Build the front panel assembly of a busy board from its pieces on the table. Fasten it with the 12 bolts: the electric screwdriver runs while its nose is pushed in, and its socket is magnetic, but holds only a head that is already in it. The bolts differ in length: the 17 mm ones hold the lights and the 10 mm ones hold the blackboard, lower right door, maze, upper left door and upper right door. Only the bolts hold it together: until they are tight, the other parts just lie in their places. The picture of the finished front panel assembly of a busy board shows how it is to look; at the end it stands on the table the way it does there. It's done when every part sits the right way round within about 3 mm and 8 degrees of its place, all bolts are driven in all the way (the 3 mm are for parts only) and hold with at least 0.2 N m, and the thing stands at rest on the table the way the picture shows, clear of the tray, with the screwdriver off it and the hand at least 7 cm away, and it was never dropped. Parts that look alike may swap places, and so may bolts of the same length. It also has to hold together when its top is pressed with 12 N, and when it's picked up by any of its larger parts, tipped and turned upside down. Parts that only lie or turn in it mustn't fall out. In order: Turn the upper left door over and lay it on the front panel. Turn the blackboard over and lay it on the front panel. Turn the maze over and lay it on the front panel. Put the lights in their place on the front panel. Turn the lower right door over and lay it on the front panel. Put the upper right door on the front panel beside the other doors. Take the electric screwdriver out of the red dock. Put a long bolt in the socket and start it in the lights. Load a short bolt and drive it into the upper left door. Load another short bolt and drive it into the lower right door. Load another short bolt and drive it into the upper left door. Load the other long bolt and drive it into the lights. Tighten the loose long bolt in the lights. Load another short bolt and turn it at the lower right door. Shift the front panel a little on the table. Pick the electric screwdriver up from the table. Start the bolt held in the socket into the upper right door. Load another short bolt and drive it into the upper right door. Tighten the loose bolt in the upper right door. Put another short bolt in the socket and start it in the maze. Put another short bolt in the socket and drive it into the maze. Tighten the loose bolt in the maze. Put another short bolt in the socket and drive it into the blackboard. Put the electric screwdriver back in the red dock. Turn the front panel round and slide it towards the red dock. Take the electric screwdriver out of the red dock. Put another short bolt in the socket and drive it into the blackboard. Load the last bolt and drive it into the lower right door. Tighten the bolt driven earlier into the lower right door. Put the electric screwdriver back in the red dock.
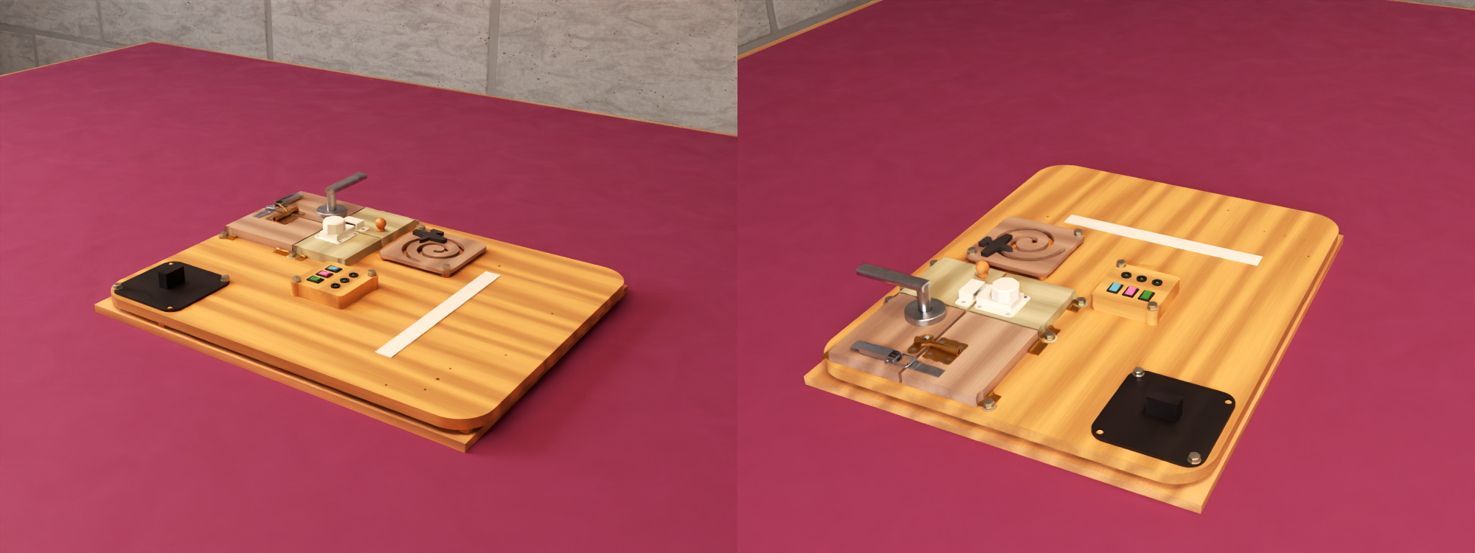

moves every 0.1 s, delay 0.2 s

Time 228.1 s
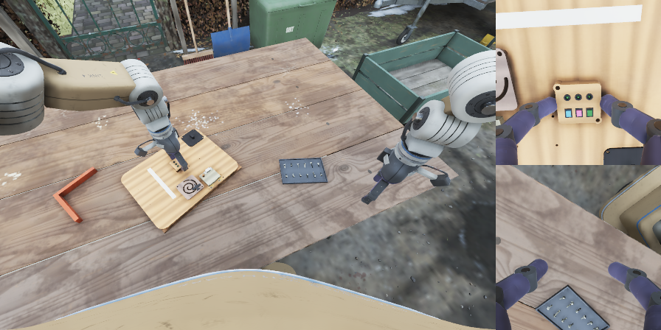C557 R579622310500600501435501424061t500461646i500539647e617524284 L441643345500600500430500571042t500530646i500471646e417542305 E500557

Li500492501
Lt500503501i500494501
Li500495501
Lt500500501
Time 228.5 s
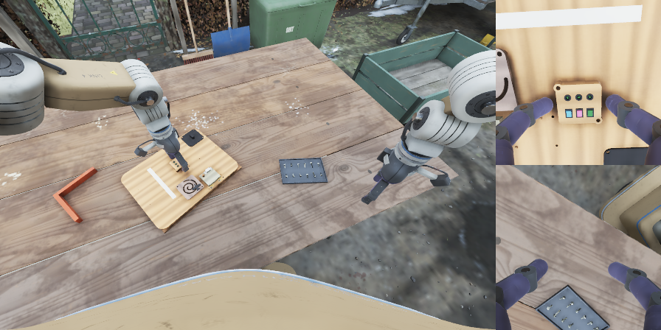C557 R579622310500600501435501424061t500461646i500539647e617524284 L441643345500600500430500571055t500537646i500466646e418542305 E500557

Lt500498500i500503500
L499499498t500494499i500511499
L499498498t500489498i500518497
L499495499t500489498
L500491498t500504501i500493501
L500487498t500506501i500489502
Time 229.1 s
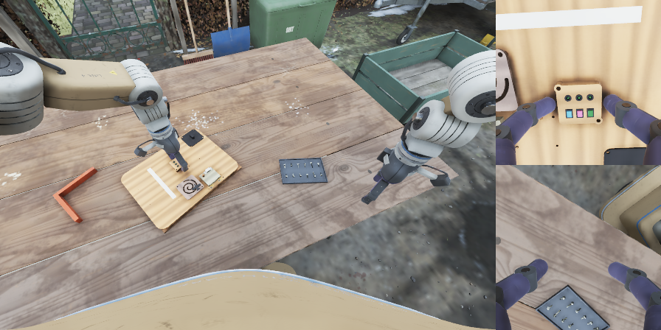C557 R579622310500600501435501424061t500461646i500539647e617524284 L441643345500600500430500571043t500532645i500472646e417542305 E500557

L499482499i500489501
L499477499t500502500i500495500
L499479498i500500499
L499488498i500502500
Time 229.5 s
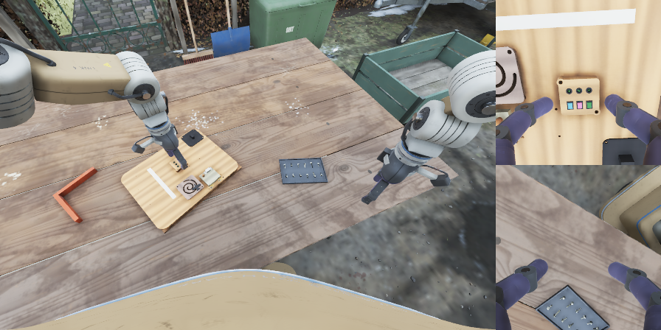C557 R579622310500600501435501424061t500461646i500539647e617524284 L441638345500600500430500571055t500536646i500465647e416539305 E500557

hold
hold
hold
hold
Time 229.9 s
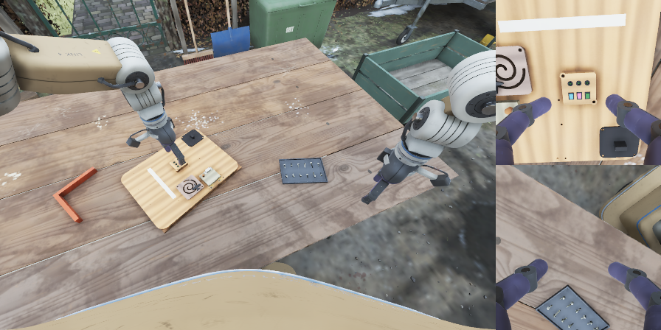C557 R579622310500600501435501424061t500461646i500539647e617524284 L441633345500600500430500571055t500536646i500465647e414535305 E500557

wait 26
L499499499500499500500t500501500i500498500
L494498498
L487498496500498500500t500504500i500495500
L475497494500496500500t500505500i500495500
L465497492500494500500
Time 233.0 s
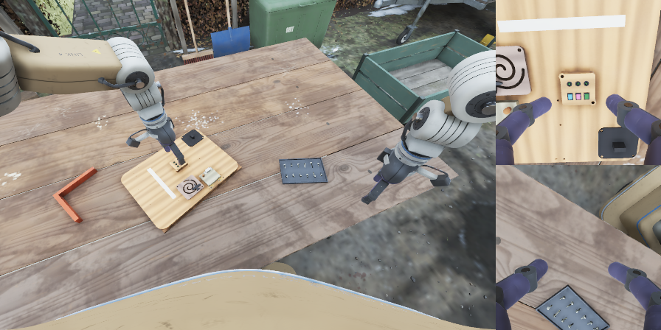C557 R579622310500600501435501424061t500461646i500539647e617524284 L440633345500600500429500571056t500537646i500464647e414535305 E500557

L458496491500493500500t500508500i500492500
L452496490500492500500t500504500i500495500
L450495489500492500500t500511500i500489500
L451495489500492500500t500504500i500495500
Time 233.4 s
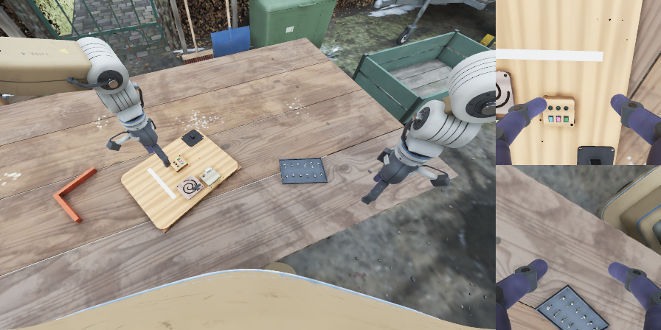C557 R579622310500600501435501424061t500461646i500539647e617524284 L426632343500600500424500565067t500542646i500459647e402534302 E500557

L452495490500492500500t500512500i500488500
L453496490499492500500t500504500i500496500
L455496490499492500500t500511500i500488500
L460496491500493500500t500502500i500497500
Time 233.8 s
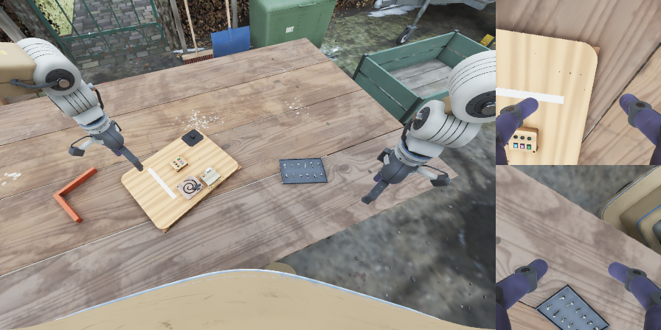C557 R579622310500600501435501424061t500461646i500539647e618524284 L405630339500600500417500555086t500551646i500449647e388533294 E500557

L469496493500495501500t500508500i500491500
L480497495500497501500
L491497497
L497498498500499500500i500498499
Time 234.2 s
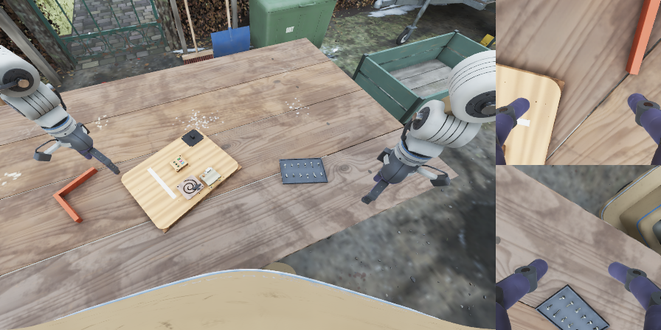C557 R579622310500600501435501424061t500461646i500539647e618524284 L390629336501600500412501547101t500559647i500442647e380532289 E500557

hold
hold
hold
L501498499
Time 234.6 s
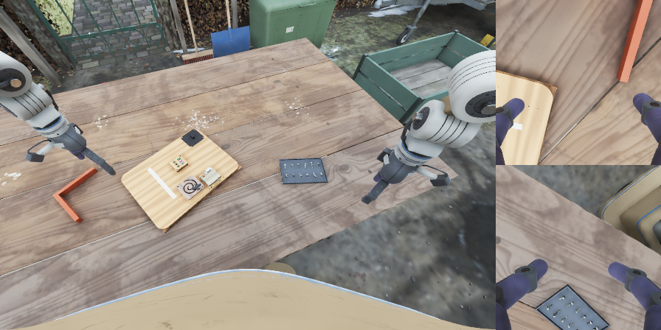C557 R579622310500600501435501424061t500461646i500539647e618524284 L386629335500600499411501545112t500564647i500436647e379532288 E500557

B499502501
B496510504
B493522509
B489533514
B485543517
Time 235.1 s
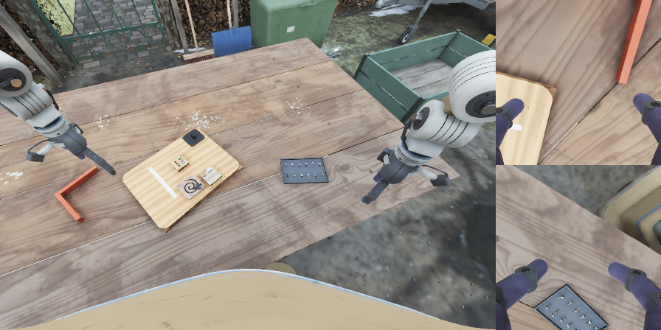C557 R579622310500600501435500424061t500461646i500539647e616524284 L386629335500600499411500545112t500564646i500436646e378532287 E500557

B482549520
B481552522
B481551521
B482548520
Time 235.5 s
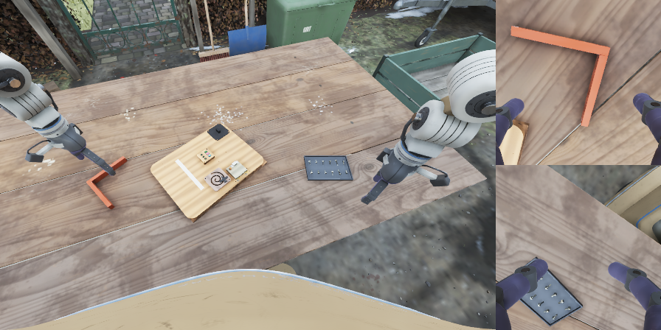C557 R578622310500600501435501424061t500461646i500539647e617524284 L385629335500600499411501545112t500564646i500436646e379532287 E500557

B485541518
B488534514
B493521508
B497510504
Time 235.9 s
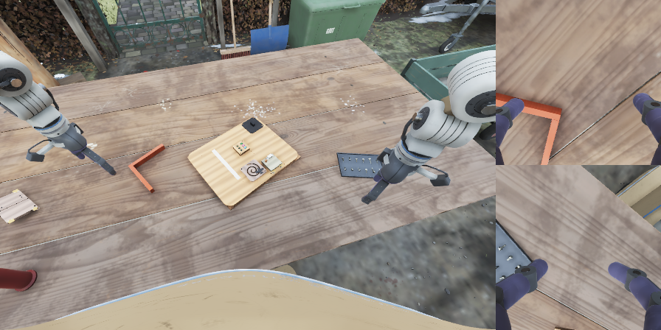C557 R579622310501600501435501424061t500461646i500539647e618524284 L386629336500600499411501545112t500564646i500436646e380532288 E500557

B498509504
B496518507
B494530512
B491541517
